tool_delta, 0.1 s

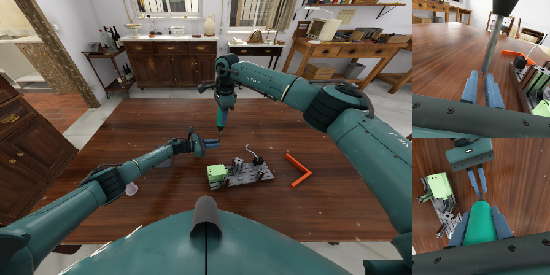R 65 356 468, -1 100 0, -21 0 98, 36. L 52 511 467, 95 16 25, 26 1 -97, 14. Base. Head 0 45. Camera 584, 0 71 71, 100 0 0

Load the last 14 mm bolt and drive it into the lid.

R500500498500500500464 L500501499500500500500
